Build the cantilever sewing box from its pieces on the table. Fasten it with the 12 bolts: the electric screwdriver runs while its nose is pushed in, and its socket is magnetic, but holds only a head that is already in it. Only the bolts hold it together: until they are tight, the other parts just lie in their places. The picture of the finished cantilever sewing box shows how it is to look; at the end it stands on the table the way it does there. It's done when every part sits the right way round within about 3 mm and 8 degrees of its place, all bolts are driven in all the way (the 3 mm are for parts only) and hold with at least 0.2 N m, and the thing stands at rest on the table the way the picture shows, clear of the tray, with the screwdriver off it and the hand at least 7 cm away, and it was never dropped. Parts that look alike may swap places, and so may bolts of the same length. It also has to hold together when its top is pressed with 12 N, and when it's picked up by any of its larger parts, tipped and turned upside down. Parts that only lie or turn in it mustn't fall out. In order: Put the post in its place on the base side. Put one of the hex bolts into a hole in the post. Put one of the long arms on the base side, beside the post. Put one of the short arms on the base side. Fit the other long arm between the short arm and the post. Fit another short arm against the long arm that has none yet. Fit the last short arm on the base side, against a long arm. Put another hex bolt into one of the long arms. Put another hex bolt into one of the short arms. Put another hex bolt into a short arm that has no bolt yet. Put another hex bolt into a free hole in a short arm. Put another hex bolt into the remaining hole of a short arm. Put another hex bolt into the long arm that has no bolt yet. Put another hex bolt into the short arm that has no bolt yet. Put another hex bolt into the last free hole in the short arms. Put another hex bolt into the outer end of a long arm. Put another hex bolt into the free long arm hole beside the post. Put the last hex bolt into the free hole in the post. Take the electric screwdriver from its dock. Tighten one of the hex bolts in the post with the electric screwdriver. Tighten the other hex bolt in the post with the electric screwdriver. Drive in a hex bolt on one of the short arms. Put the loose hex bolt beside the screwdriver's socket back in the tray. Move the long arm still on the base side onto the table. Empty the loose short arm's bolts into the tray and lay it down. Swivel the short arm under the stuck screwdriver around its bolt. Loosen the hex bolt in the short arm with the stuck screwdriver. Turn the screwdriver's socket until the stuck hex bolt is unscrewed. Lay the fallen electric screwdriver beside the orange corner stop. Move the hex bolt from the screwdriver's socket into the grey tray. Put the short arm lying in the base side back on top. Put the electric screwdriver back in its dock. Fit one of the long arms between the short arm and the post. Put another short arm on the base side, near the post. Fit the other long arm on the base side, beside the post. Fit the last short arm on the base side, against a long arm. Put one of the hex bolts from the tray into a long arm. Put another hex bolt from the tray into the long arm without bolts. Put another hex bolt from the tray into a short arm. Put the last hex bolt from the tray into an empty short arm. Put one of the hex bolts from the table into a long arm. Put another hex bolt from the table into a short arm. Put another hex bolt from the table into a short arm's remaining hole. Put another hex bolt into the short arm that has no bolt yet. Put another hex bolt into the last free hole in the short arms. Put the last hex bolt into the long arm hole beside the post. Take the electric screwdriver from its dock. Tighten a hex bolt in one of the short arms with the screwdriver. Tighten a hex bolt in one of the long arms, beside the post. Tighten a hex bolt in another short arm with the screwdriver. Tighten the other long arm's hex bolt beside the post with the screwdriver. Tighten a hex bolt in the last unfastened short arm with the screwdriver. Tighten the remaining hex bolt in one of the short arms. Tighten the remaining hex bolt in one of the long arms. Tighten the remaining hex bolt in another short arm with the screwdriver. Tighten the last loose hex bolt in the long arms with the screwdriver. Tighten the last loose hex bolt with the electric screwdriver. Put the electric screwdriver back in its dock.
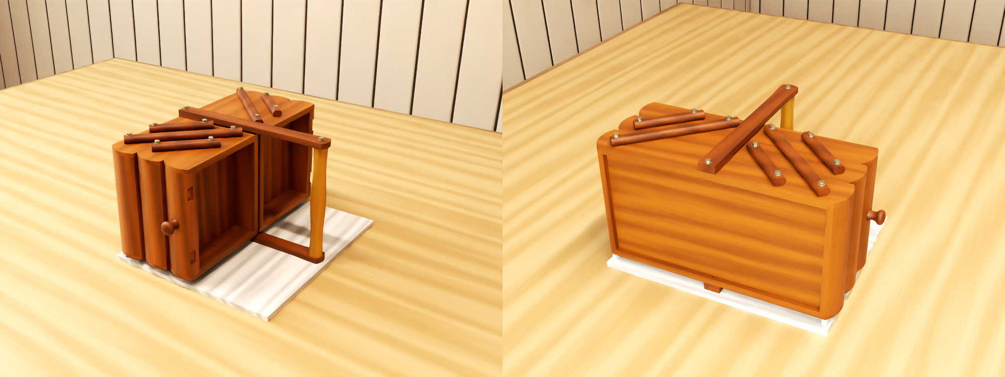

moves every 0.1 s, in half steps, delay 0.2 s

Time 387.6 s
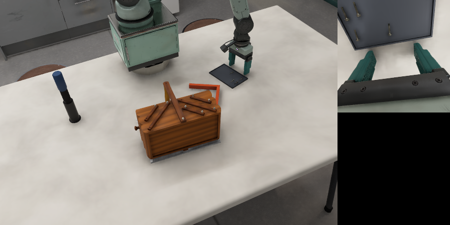C544 R562729549500600500439500579080e530595550

R493466496485504519500
R485470487475508535460
R482476484470510544460
R478482482467512550460
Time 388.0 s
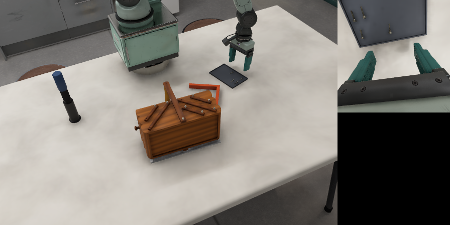C544 R560722548487599490441500581080e531592559

R476486484466512551460
R478486485467512553465
R479488487470510553500
R481492488474510546500
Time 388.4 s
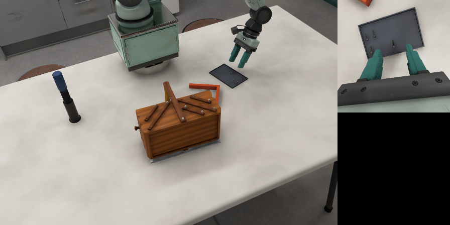C544 R555719544450582471449500586034e537605570

R483502491479508536500
R489510494486506526500
R494518497492502515500
R497520497
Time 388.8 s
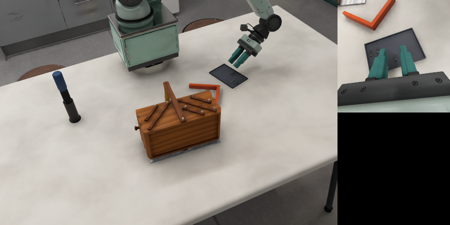C544 R552718543430561464454500589028e541618573

R499512499
R501504499
hold
hold
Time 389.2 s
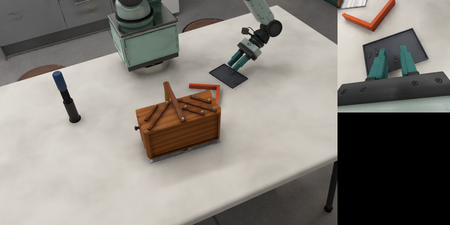C544 R552721542427558463454500589028e542626573

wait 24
R500502500500500500485
R500508500
R499514499
R497518500
R499518501
